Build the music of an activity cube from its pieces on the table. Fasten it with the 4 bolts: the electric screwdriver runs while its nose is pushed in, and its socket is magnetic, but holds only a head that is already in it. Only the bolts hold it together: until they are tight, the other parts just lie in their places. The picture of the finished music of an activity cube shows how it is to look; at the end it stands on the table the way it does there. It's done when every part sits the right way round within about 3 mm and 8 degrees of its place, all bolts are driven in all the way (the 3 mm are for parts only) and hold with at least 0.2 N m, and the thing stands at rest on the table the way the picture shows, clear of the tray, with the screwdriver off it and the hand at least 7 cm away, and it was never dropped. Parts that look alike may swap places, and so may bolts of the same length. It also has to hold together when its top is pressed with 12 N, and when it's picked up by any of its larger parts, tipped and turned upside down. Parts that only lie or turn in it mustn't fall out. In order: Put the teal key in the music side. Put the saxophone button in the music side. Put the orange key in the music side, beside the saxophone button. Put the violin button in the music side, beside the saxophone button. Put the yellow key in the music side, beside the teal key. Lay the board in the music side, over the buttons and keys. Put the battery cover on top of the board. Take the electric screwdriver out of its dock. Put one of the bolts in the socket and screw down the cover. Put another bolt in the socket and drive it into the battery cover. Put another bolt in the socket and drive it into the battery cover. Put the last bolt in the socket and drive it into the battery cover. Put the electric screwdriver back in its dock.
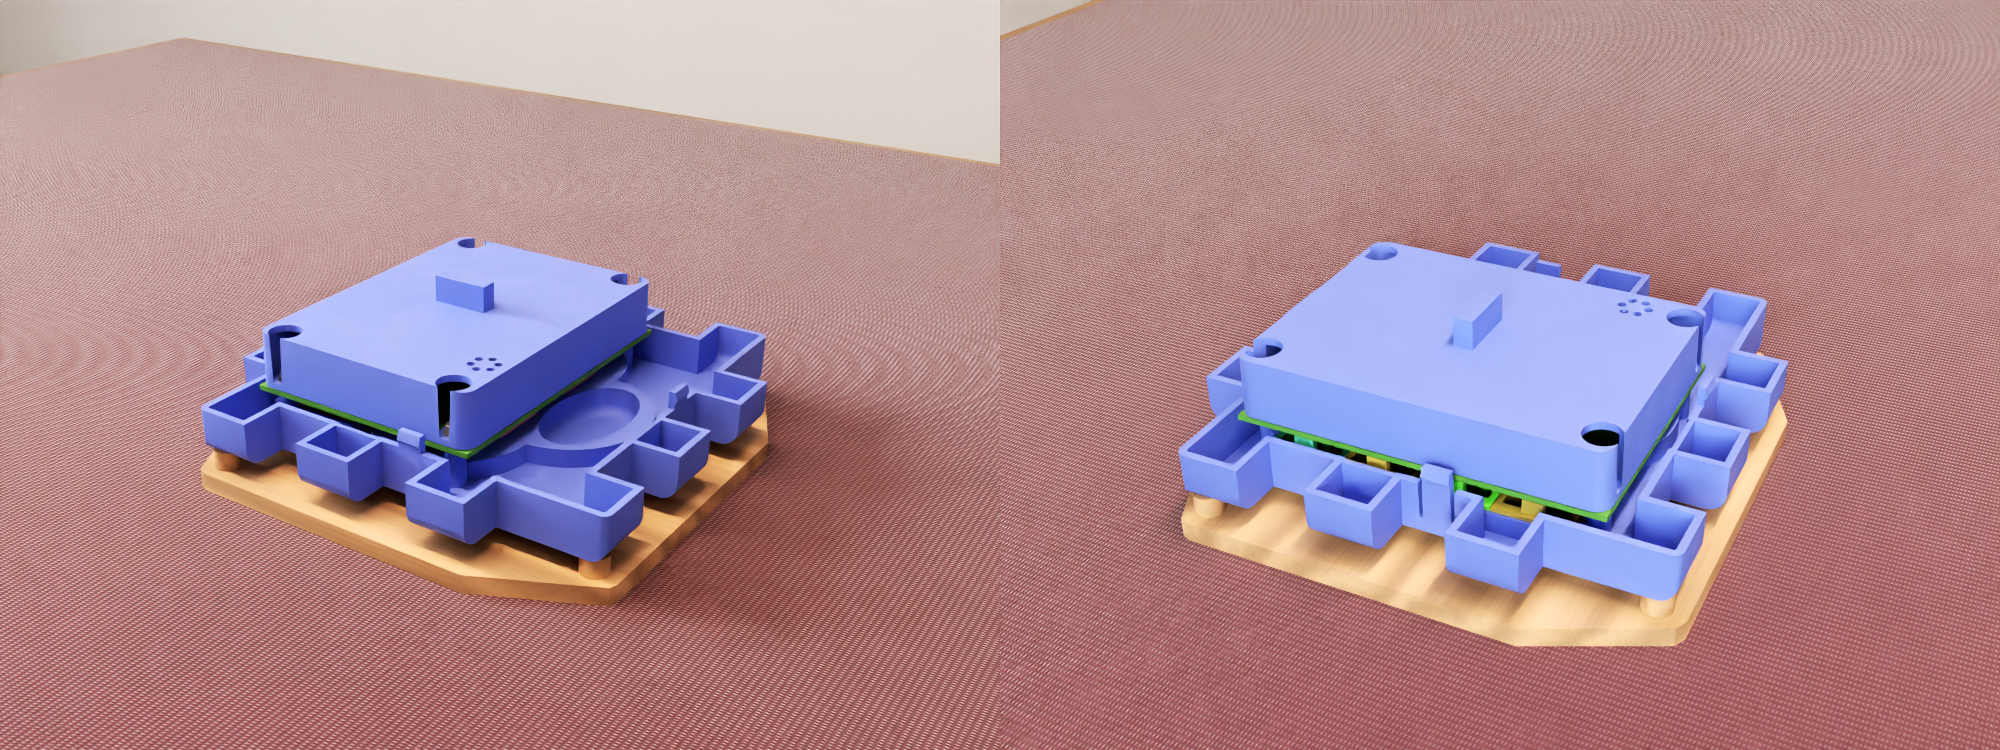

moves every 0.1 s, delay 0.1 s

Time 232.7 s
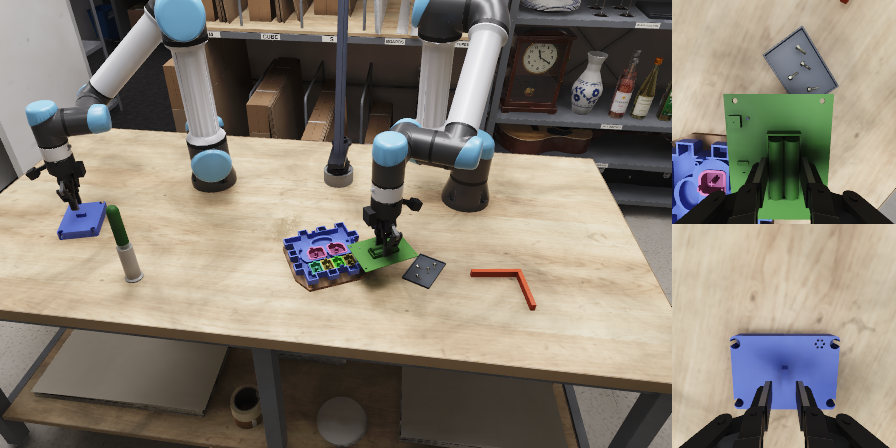C538 R313714556499600500486500599026 L531707491500600501536501407033

L451501515500503501500
L450500516500503501500
L451502516500503501500
L460509512500502501500
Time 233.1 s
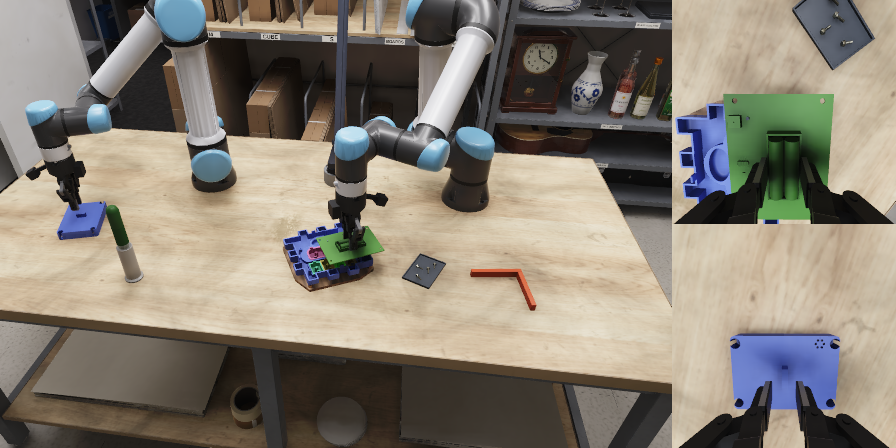C538 R313714556499600500486500599026 L510708498500600501532501405033

L472517508500502501500
L484520505
L494518502
L499510500
